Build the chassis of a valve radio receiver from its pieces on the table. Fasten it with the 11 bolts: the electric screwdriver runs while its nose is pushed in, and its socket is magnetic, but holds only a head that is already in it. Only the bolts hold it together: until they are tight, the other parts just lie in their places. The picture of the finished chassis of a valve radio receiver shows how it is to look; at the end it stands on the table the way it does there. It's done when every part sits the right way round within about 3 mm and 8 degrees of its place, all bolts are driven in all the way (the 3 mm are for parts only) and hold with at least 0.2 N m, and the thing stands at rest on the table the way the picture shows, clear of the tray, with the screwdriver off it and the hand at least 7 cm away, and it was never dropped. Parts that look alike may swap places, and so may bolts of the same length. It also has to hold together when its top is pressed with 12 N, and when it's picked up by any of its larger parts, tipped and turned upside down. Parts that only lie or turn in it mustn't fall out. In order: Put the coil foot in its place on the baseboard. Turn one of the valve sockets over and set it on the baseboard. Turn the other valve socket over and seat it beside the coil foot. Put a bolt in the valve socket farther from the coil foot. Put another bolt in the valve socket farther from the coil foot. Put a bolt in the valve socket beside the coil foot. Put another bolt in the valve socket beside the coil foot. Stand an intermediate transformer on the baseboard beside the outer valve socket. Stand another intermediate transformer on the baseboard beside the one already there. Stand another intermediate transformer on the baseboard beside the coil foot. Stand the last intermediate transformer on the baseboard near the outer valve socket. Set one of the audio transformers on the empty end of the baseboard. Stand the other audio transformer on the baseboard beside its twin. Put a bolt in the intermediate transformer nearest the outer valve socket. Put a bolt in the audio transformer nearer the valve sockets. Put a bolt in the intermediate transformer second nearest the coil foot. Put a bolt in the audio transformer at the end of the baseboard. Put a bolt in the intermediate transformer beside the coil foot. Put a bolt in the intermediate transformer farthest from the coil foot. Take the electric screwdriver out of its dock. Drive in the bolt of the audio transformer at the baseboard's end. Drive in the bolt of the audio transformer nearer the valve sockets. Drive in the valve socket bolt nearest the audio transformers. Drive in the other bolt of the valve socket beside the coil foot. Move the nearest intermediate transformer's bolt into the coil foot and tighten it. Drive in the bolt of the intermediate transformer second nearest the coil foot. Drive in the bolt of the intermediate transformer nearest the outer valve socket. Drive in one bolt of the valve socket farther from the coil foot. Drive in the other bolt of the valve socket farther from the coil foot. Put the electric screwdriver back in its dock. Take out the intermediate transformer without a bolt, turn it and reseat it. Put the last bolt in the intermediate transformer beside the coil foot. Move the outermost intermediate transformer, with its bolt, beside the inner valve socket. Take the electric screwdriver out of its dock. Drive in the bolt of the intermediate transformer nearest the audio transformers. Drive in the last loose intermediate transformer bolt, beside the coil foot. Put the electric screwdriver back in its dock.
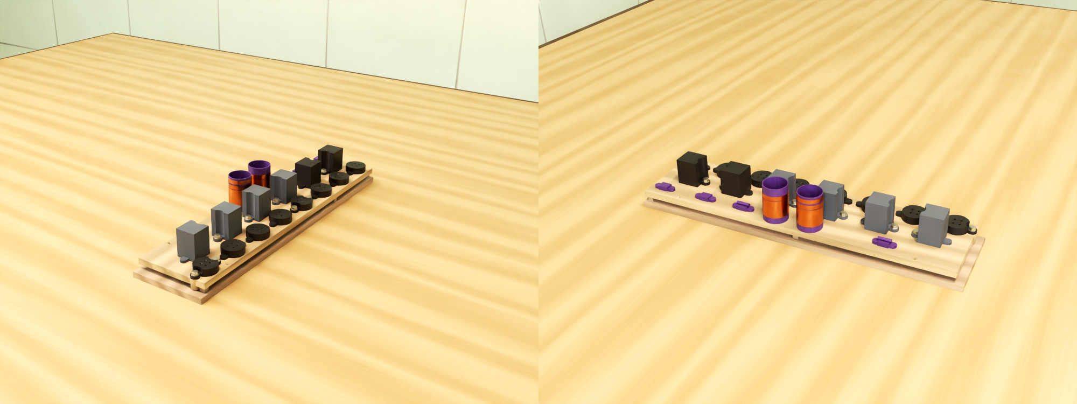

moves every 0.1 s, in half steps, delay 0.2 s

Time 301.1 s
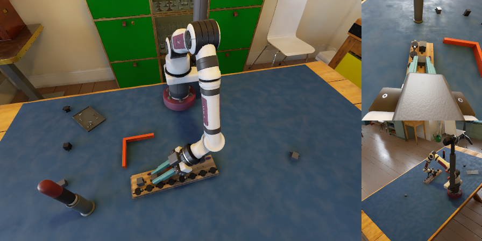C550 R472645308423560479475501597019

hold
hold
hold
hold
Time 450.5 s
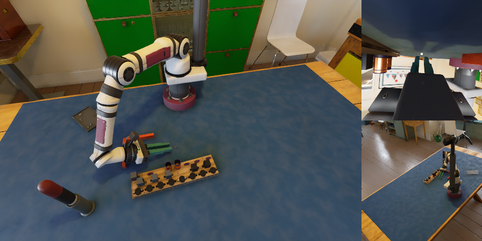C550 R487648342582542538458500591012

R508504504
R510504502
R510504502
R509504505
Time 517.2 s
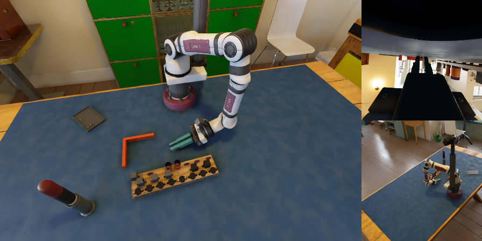C550 R486651344412542479523500403006

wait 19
R500492503502502499500
R498474507505506496500
R498466510509512492500
R496474514514520489500
R497486518519524485500
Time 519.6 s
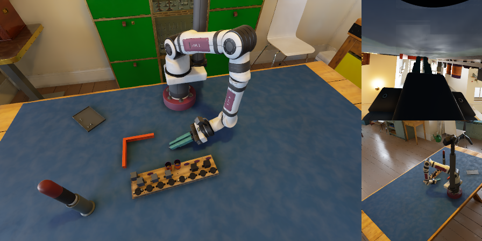C550 R486648345412545483520502402006

R501492517520524481500
R509494514519522476500
R513496510517520473500
R516496507516518472500
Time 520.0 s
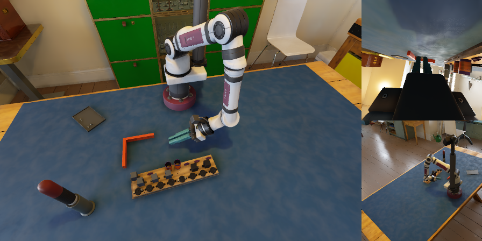C550 R486645348418557504505513401006

R520498502516514469500
R524498498513512469500
R528498493510512465500
R530496489509510464500
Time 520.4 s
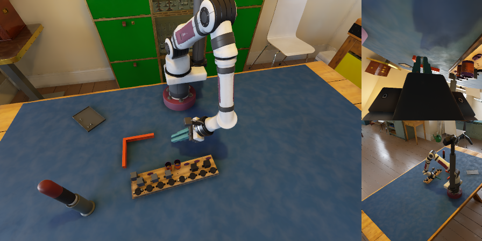C550 R489644350432570519498524403006

R530496483505506462500
R532496479502504465500
R535496474501504463500
R536494471498502463500
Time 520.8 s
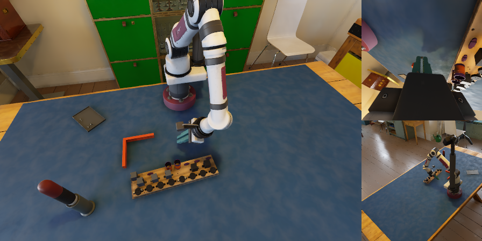C550 R496643347454584528498531405006

R536492468495500463500
R535492464492498462500
R532490460492496462500
R530490457488494463500
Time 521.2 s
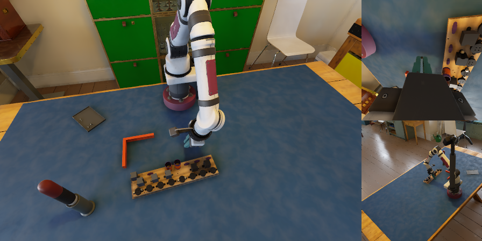C550 R504642341478594527505529404006

R531492453486494465500
R530492452485494466500
R529494450483494467500
R524502454483494470500
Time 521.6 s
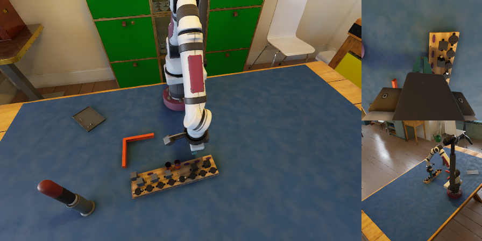C550 R511640332504598520516519403006

R519510461484494474500
R513520471488496482500
R505528488
R502528499
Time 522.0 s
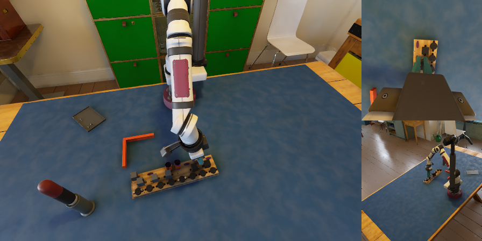C550 R516640322524597509523503403006

hold
R500504500500500500500
hold
hold
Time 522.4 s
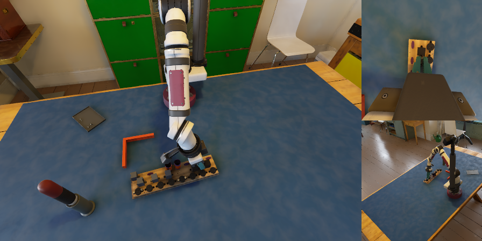C550 R517645320528596507524500403006

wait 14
R500500503
R501502504
R501502504
R501502502
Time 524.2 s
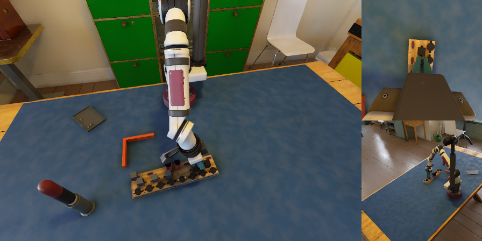C550 R517645320528596507524500403006

R500502500
R500504500
hold
R500502500
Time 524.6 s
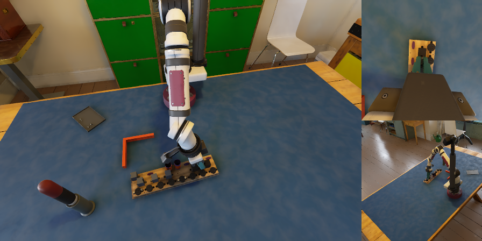C550 R517645321528596507524500403006

hold
R501502502
R501502502
R500504500
R500504500
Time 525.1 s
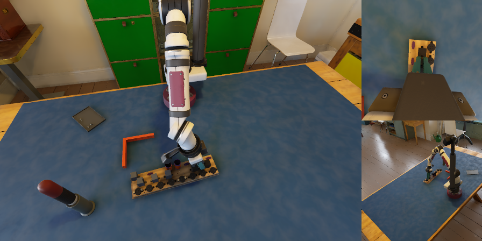C550 R517646321528596507524500403006

R500504500
hold
hold
hold
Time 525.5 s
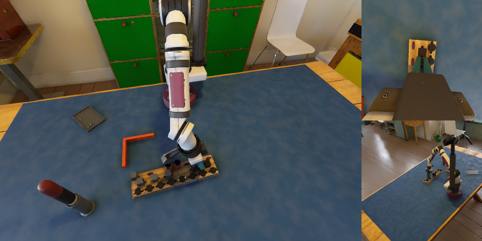C550 R517647321528596507524500403006

hold
hold
hold
hold
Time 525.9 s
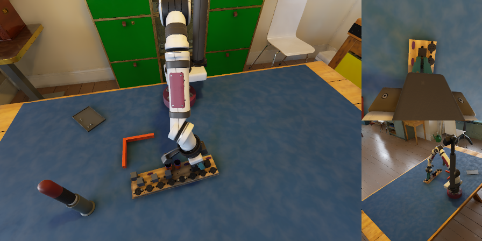C550 R517647321528596507524500403006

hold
hold
hold
hold
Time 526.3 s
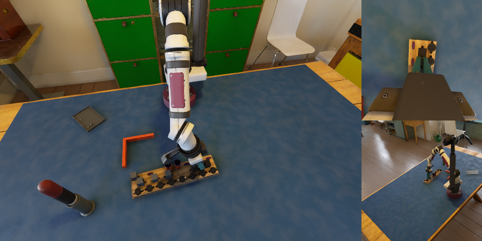C550 R517647321528596507524500403006

hold
hold
hold
hold
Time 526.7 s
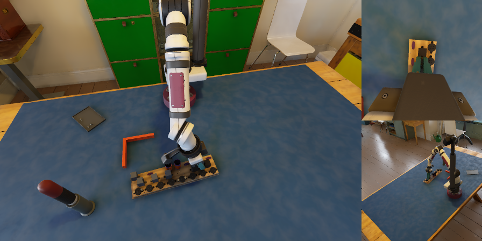C550 R517647321528596507524500403006

hold
hold
R500498500
R500496500
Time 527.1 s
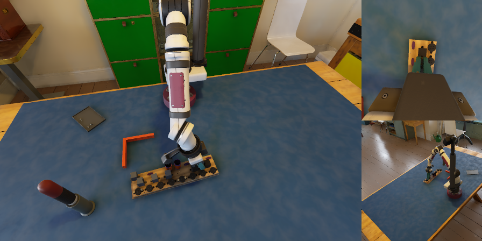C550 R517647321528596507524500403006

hold
R500498500500500500514
R500500500500500500504
hold
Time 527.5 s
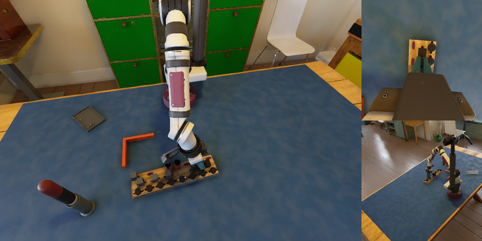C550 R517646321528596507524500403006

hold
R500496500
R500478500
R496456498500502500500
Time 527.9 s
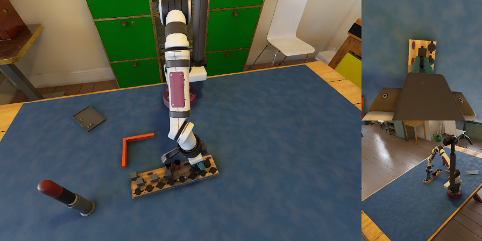C550 R517646321528596507524500403010

R471452490501514502500
R446458482504526502511
R432470481507534502500
R427480480505536503500
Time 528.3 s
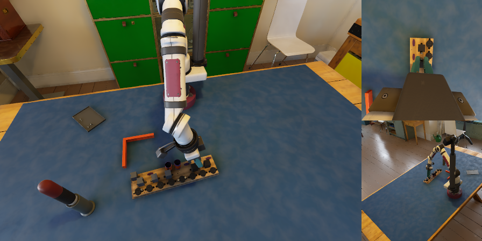C550 R511637319528596505514501401010

R424488483505538503500
R419492486505538503500
R419494489507538505500
R420494494505536506500
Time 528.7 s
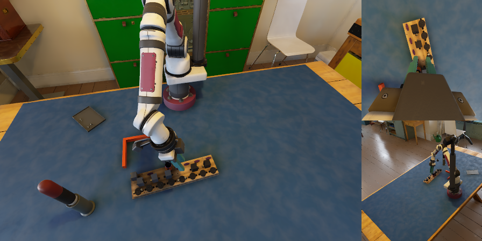C550 R495633315528596501486505401021

R421496498504536505500
R420498501505538503500
R417498503505538503500
R414498506505538506500
